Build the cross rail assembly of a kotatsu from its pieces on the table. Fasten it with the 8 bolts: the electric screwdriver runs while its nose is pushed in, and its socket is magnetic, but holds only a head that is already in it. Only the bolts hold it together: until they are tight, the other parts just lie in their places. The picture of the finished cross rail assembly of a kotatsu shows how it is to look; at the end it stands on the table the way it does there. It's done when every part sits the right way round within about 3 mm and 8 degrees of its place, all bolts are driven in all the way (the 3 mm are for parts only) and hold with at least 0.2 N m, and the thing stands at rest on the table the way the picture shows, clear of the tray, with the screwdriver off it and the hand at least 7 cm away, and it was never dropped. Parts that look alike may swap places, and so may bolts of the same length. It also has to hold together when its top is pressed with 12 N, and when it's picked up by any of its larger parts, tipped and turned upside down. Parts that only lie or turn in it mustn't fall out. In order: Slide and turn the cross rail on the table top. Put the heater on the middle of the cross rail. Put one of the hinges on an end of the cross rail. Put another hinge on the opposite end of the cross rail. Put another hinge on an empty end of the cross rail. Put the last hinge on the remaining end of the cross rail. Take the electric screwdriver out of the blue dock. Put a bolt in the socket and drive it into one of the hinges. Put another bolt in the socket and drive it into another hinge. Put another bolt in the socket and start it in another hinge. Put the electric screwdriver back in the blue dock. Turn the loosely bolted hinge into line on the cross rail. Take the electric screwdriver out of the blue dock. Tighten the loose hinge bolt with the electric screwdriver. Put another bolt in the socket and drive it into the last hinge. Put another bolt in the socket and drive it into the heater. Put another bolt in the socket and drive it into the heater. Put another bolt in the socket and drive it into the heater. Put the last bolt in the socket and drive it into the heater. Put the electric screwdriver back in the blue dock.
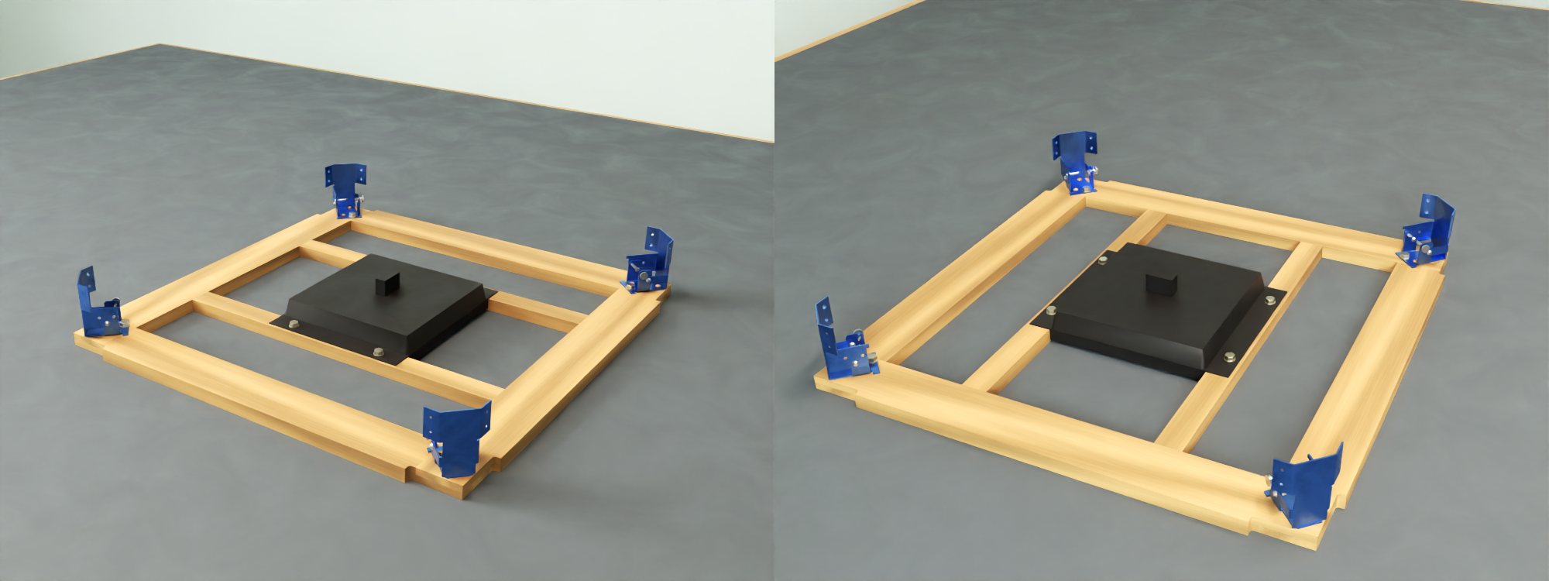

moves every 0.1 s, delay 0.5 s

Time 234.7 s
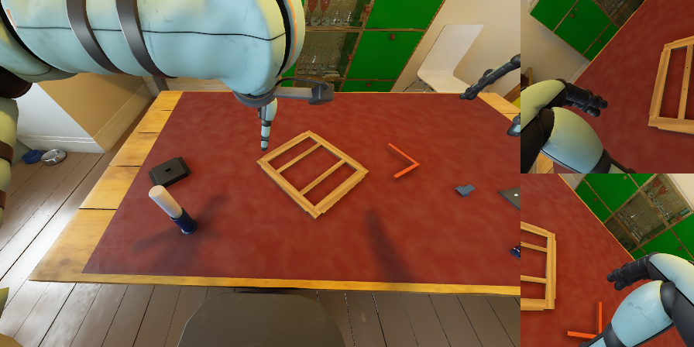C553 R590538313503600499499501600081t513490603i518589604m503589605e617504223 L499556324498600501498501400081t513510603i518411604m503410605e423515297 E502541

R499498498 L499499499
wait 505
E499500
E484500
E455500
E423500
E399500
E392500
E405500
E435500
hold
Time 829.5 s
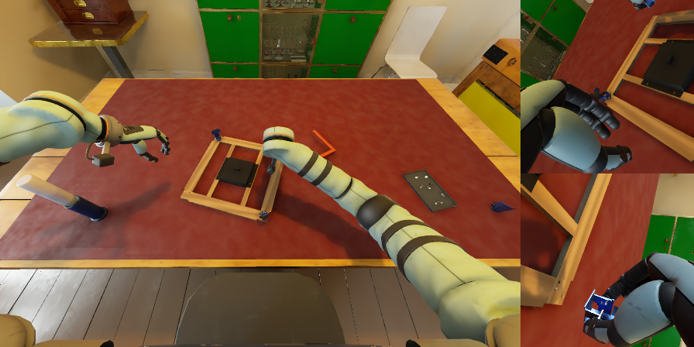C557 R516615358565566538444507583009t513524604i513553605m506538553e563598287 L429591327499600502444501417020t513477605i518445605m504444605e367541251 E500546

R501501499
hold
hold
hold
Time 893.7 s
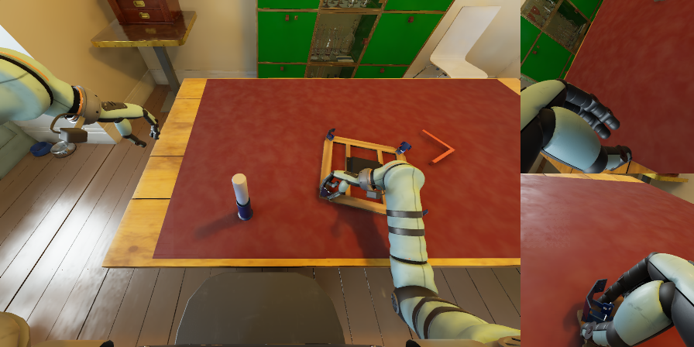C557 R554627318459587475447499585014t513520605i513554606m506538553e584618242 L429576327499600502444501417020t513477605i518445605m504444605e367535250 E500546

R503493500t500503500
R505489502
R507484503t500503500e508495509
R508478503
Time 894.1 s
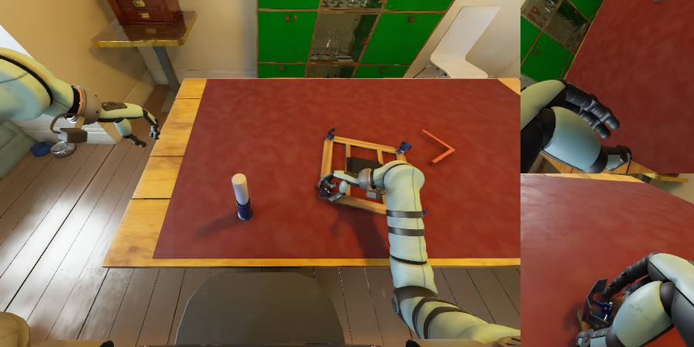C557 R554627318459587475447499585029t513510604i513568605m506536559e584618242 L429576327499600502444501417020t513477605i518445605m504444605e367535250 E500546

R508473503
R507472502
R504479501e510492510
R502487501500500500500
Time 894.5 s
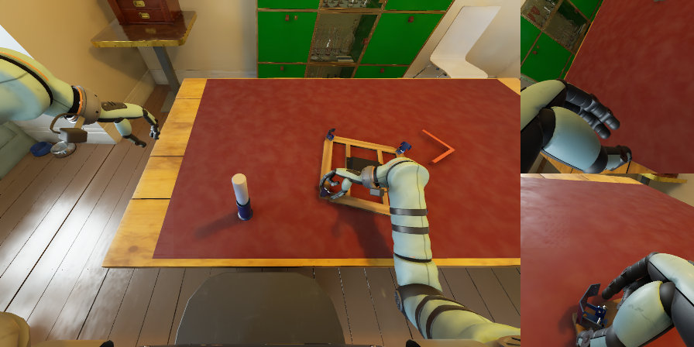C557 R556622319459587475447499585025t513513604i513565605m505536562e587617244 L429576327499600502444501417020t513477605i518445605m504444605e367535250 E500546

R501493500
hold
hold
hold
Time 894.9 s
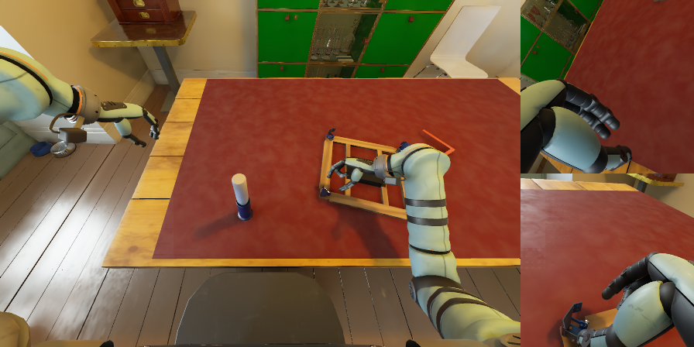C557 R558612320459588475447499585025t513514604i513565605m505536562e593612249 L429576327499600502444501417020t513477605i518445605m504444605e367535250 E500546

hold
hold
hold
hold
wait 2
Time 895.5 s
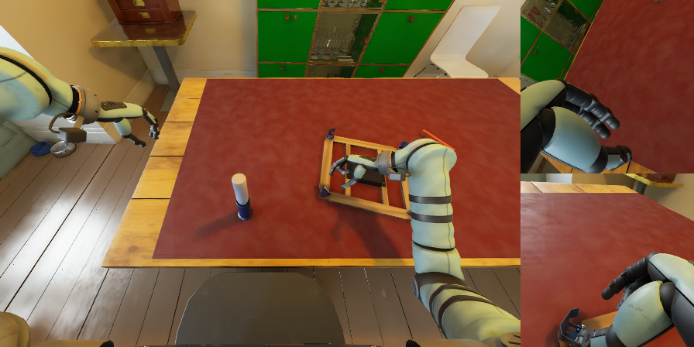C557 R559610320459588475447499585025t513514604i513565605m505536562e594612249 L429576326499600502444501417020t513477605i518445605m504444605e367535250 E500546

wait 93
L500495499t500506500i500494500m500494500
L501490499500500499500t500512500i500489500m500489500
L506488497497500495500t500517500i500484500m500484500
L512490494492499488500t500519500i500482500m500483500
L516496493489499482500t500519500i500481500m500481500
L519502492487499479500t500517499i500483499m500481500
L519504491486499477500t500513498
L520505490486499477500i500494499
